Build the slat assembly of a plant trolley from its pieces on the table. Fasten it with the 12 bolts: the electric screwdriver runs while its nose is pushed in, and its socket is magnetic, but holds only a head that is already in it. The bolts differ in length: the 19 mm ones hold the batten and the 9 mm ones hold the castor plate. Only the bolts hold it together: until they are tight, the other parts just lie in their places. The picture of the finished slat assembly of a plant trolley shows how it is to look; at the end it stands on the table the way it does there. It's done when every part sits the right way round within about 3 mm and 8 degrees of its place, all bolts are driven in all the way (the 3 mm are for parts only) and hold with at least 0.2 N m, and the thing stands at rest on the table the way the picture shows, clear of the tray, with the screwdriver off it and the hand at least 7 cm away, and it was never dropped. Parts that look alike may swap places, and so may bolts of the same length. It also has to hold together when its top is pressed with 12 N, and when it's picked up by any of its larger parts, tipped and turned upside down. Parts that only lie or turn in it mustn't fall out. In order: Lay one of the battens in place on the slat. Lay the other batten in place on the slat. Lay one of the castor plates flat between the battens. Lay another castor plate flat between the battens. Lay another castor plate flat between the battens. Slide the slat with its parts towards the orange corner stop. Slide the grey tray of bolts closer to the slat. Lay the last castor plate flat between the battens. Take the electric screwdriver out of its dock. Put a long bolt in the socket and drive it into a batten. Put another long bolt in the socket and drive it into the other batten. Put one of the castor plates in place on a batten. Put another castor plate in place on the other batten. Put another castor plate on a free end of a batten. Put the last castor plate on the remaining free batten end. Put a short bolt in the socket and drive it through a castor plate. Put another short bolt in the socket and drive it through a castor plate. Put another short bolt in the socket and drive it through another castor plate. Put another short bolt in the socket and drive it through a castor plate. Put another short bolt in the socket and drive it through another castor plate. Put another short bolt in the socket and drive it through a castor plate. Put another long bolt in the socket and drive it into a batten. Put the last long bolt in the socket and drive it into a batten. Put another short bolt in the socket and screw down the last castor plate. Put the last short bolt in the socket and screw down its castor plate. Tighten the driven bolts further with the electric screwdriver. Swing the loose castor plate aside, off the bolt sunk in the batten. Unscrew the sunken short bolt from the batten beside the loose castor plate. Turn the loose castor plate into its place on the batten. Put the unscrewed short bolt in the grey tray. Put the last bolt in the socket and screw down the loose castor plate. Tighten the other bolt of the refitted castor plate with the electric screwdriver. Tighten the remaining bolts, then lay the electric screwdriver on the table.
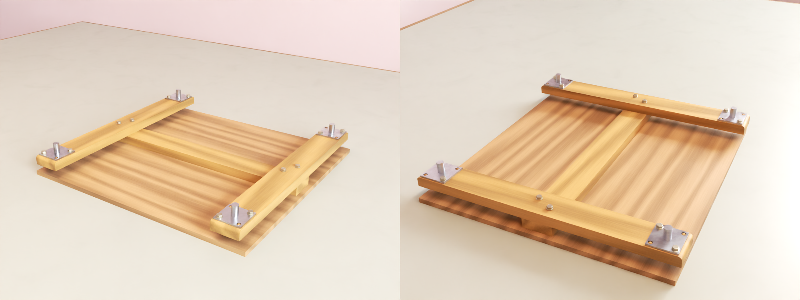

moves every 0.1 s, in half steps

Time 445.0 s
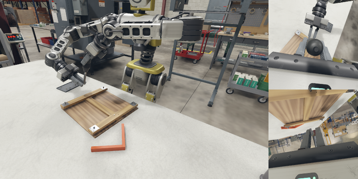C530 R436592421581552472537491592015e398539504 L444557414436570530531488594036e550514382

hold
R496498502
R490494505499498502500 L503496499
R475492513496496507500
R464494520493492512500 L503496499
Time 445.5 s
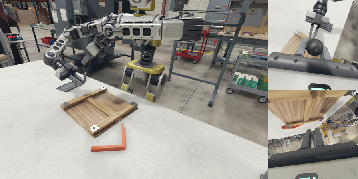C530 R432591423580554473536494593013e397538505 L444557414436570530531488594036e550514382

R455498531485484521500 L507498500498504499500
R447504540480478532500 L518502502497508498500
R441512546476470539500 L535506500495514497500
R439518549475464544500e490474531 L552510499493522496500
R438520551477462545500 L565514498490528494500
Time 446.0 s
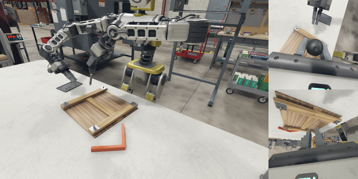C530 R417594434565573479508521597013e395533513 L453559414442574534543492590036e555515382

R440522552477460545500 L574516501488532493500
R440524552481456542500 L578518499488534493500e546502502
R441526550484454542500 L579518497488536493500
R439528549488452542500e497484524 L578518499485536493500
R437530548489452540500 L579518502485534493500
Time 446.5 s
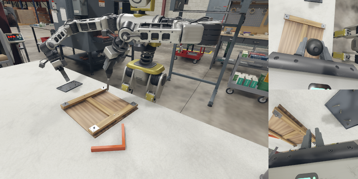C530 R401600448539591488459529586013e394529522 L474564414459582540569499573036e567517382

R437532548492450540500 L580518500488534493500
R440536548495448539500 L579518497489534491500
R440536548500448538500 L578518496488534493500
R441536546502450534500 L576518495488534493500
R449536541503456530500 L566522496490528494500e530498509
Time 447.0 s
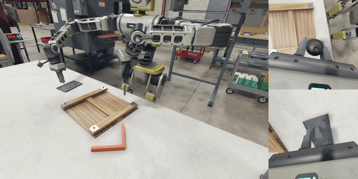C530 R385610461510599497418510556013e394529527 L494569413477588541587500549036e578518384

R461536532504466524500 L549524497491522495500
R476536523504478517500 L530526497495514497500
R487534513502488508500 L515526498498506496500
R494524506 L506518499498502499500
R498516503 L500512500
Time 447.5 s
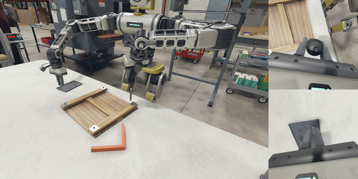C530 R381618465500600500410500543013e394530528 L500575412482590539591500541036e581519385

hold
R500502500
L500498500
hold
hold
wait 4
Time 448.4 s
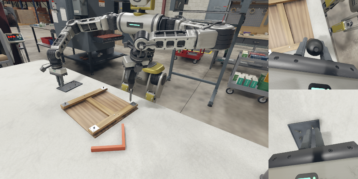C530 R381618465500600500410500543013e394530528 L500576412482590539591500541036e581519385

hold
hold
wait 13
R500506500 L500506500
R502512501 L500514500
R502516501 L500516500
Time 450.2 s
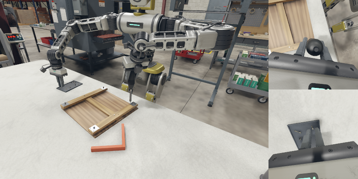C530 R381620465500600500410500543013e394531527 L500577412482590539591500541036e581520385

R502514501 L502510501
R500508500 L500504500
R500504500 L500502500
R500504500 L500502500
R500502500500498500494 L499504502
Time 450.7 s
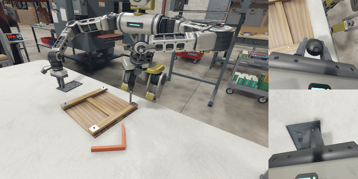C530 R381622465500600500410500543013e394532527 L500579412482590539591500541036e581521385

R498502499 L498504499
R500502500500500500500 L499502497
L501502498
R500502500500500500497 L503502502
L501504503
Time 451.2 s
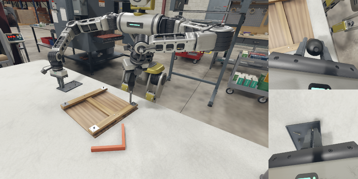C530 R381622465500600500410500543006e394532527 L500579412482590539591500541036e581521386

L496504500
R500502500500500500506 L499502497
L504502498
hold
L500504500
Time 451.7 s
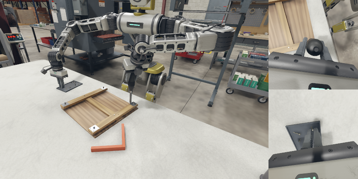C530 R381622465500600500410500543006e394532527 L500579412482590540591501541036e581521386

hold
L498504499
hold
hold
hold
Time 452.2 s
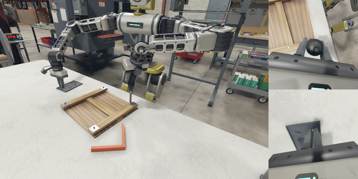C530 R381622465500600500410500543006e394532527 L500579412482590540591500541036e581521385

hold
hold
hold
hold
hold
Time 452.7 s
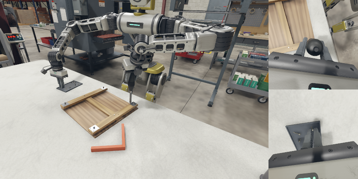C530 R381622465500600500410500543006e394532527 L500579412482590540591500541036e581521385

hold
hold
L500502500
L500498500498500499500
hold
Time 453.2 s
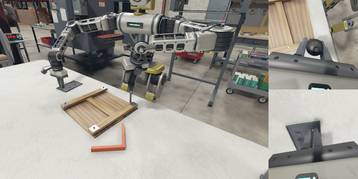C530 R381622465500600500410500543006e394532527 L500579412483590539591500541036e581521385

L499500502
L500502500
hold
hold
L502498501
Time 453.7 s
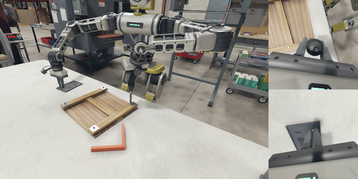C530 R381622465500600500410500543006e394532527 L500580412483590539591500541036e581521385

L501498503
L496498500
hold
L501498498
hold
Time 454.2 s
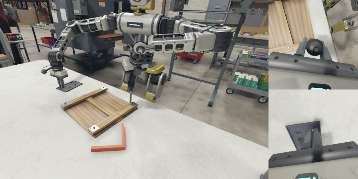C530 R381622465500600500410500543006e394532527 L500580412483590539591500541036e580521385

L500498504
L497500505
L497500501
L499500497
hold
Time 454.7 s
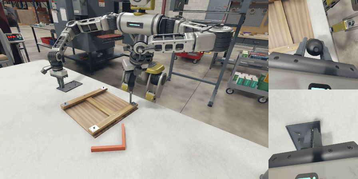C530 R381622465500600500410500543006e394532527 L500580412483591539591500541036e580521385

hold
hold
hold
hold
hold
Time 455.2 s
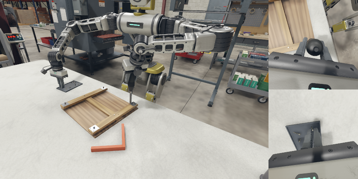C530 R381622465500600500410500543006e394532527 L500580412483591539591500541036e580521385

hold
hold
hold
R500500500
R499494502 L500502500
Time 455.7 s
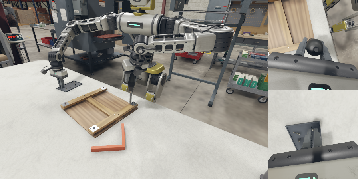C530 R381622465500600500409500543006e394532527 L500580412483591539591500541036e580521385

R502490504 L500506500
R507486507 L500506500
R513490510 L500508500
R511502509 L500510500
R507512507 L500512500
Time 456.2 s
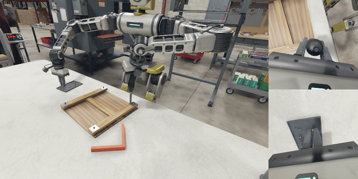C530 R383620467500600500409500543006e394531529 L500581412483590539591500541036e580522385

R505514503
R502510501500500500515
R500506500500500500506
hold
hold
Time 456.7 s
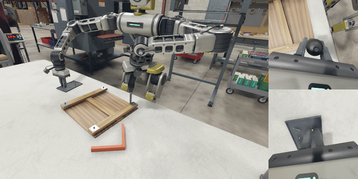C530 R383622467500600500410500543012e394531529 L500581412483590539591500541036e580522385

R500502500 L500508500
hold
hold
L500508500
R500500500
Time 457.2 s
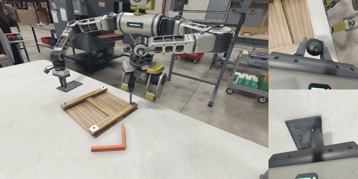C530 R383622467500600500410500543012e394531529 L500582412483590539591500541036e580522385

R500496500
R501492498 L500508500
R500486496
R496486491500500500503
R492488483 L500508500
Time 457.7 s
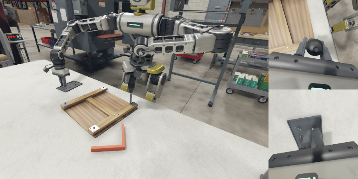C530 R383620467500600500410500543012e394531529 L500582412483590539591500541036e580522385

R490494478500500500495 L500510500
R491496480
R492498486 L499508502
R495500492 L499508502
hold
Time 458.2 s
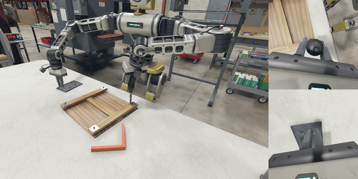C530 R381619463500600500410500543010e394531526 L500582412483591539591499541036e580522385

hold
hold
hold
hold
hold
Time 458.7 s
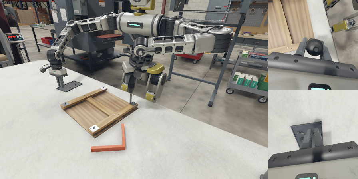C530 R381619463500600500410500543010e394531526 L500582412483591539591499541036e580522385

hold
L499508502
hold
hold
L500508500501502503500
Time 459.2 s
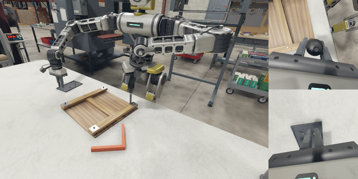C530 R381619463500600500410500543010e394531526 L500582412483591539591499542036e580522385

hold
hold
hold
hold
L500510500
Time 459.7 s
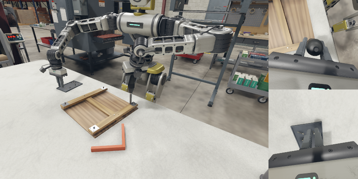C530 R381619463500600500410500543010e394531526 L500582412483590539591500541036e580522385

hold
hold
hold
hold
L500512500
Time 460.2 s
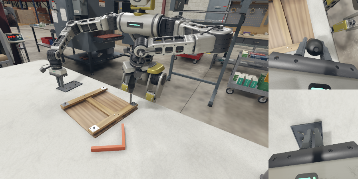C530 R381619463500600500410500543010e394531526 L500582412483590539591500541036e580522385

hold
hold
hold
hold
hold
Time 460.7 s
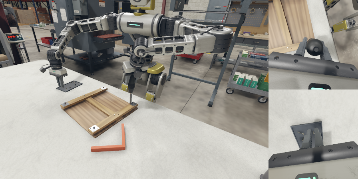C530 R381619463500600500410500543010e394531526 L500582412483590539591500541036e580522385

hold
hold
hold
hold
hold
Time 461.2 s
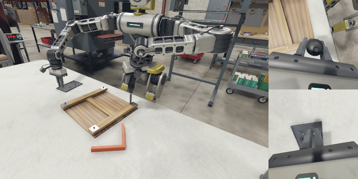C530 R381619463500600500410500543010e394531526 L500582412483590539591500541036e580522385

hold
hold
hold
hold
hold
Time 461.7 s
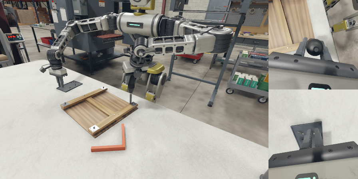C530 R381619463500600500410500543010e394531526 L500582412483590539591500541036e580522385

hold
hold
hold
hold
hold
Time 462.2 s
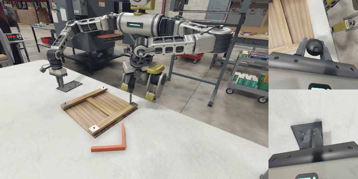C530 R381619463500600500410500543010e394531526 L500582412483590539591500541036e580522385

hold
hold
hold
hold
hold
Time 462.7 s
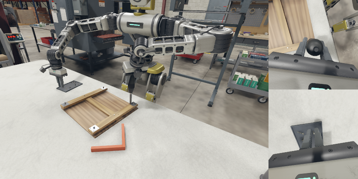C530 R381619463500600500410500543010e394531526 L500582412483590539591500541036e580522385

hold
hold
hold
hold
hold
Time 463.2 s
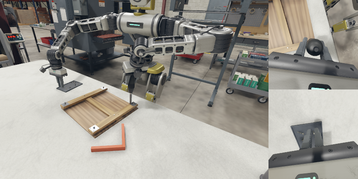C530 R381619463500600500410500543010e394531526 L500582412483590539591500541036e580522385

hold
R500500500500498500500 L500510500
R501502498500486500500 L500504500
R501502498500476500500 L502496501
R503504499500470500500 L509494496504500509500
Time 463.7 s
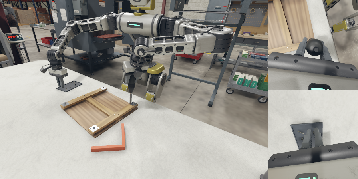C530 R381619463500600500406500534010e394531526 L500581412483590539591500541036e581522385

R503504499500470500500 L521498492507500519500
R503504499500482500500 L532500489511500528500
R500508500500494500500 L538502488512500533500
R500512500 L541506487514500534500
R500512500 L539506486512500533500
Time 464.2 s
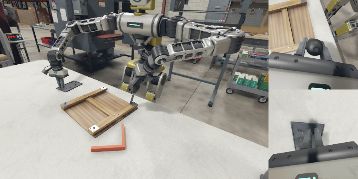C530 R382620463500600500402500521010e394532525 L507582409463581546589517542036e599524395

R500510500 L527504491509500524500
L513498494504502512500
Re499494494 L505490496
R502502501500500500490 L501482498
L500472500
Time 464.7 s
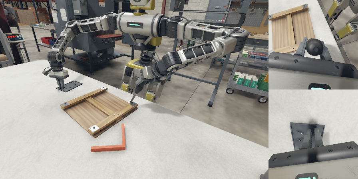C530 R382622463500600500402500521004e394532524 L512581407452572551586528543036e605523399

R500502500 L497460501
L483454501500502500500
L465456504500506500500
L439462507500510500500e445496459
L420468507498510499500
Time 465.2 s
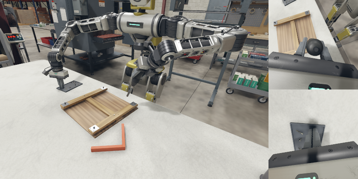C530 R382622463500600500402500521002e394531524 L505571408455572553588527539036e600522395

L408472509497512501500
L402474510497512501500e397500450
L401474512498514499500
L402472510498514499500
L402472510498512499500
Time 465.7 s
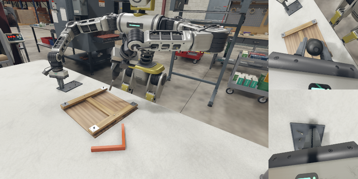C530 R382622462500600500402500521002e394532525 L479564411462573557593527527036e572522383

L407474510497512501500e391486487
L406474512497512501500
L406474512497512501500
L414474510498512499500
L428480510498510499500e412484516
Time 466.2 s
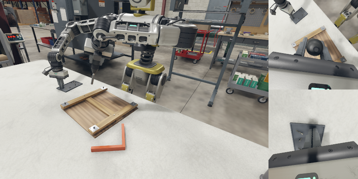C530 R382622462500600500402500521002e394532525 L455557415470575559595526515036e543519383

L449484506499508502500
L467488503499504502500
hold
L496496500500500500500
hold
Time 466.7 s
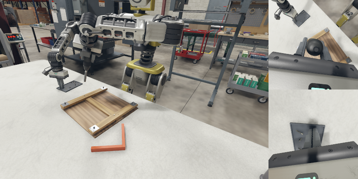C530 R382622462500600500402500521002e394532525 L447555416472575560596526512036e534517385

hold
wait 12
R500498500
R500490500
R501478498500502500500
R506466494499506497500
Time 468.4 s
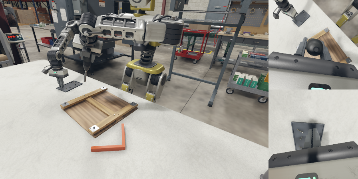C530 R382620462500600500402500521002e394532525 L447555416473575560596526512036e534517385

R517460487498514492500e499482502
R531458477498528485500
R544460466499542476500
R557468458498552468500
R563472452500560462500
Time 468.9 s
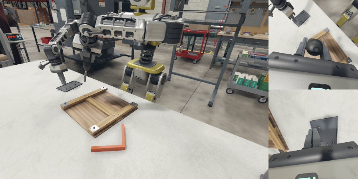C530 R393609454519598495418519553002e394529524 L447555416472575560596526512036e534517385

R567472452504562460500
R568472450508562460500e500504477
R570474452512560458500
R568476450516558456500
R565480451518556455500
